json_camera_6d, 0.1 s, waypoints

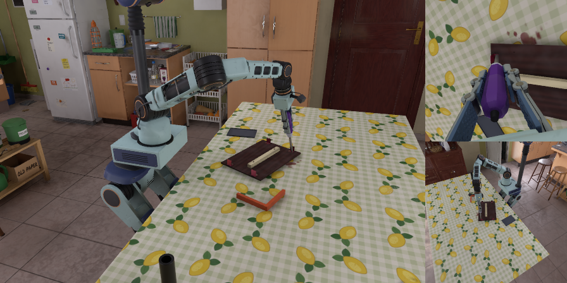R 329 -66 1432, 25 74 62, -44 66 -61, 28. Base. Camera 726, -3 -90 -43
{"arm": {"position": [0.329, -0.066, 1.432], "rotation": [0.860, 0.120, -0.495, -0.442, 0.660, -0.607], "gripper": 0.028}, "base": [0.000, 0.000, 0.000]}

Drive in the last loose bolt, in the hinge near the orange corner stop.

{"arm": {"position": [0.319, -0.061, 1.422], "rotation": [0.854, 0.098, -0.510, -0.412, 0.725, -0.551], "gripper": 0.019}, "base": [0.000, 0.000, 0.000]}
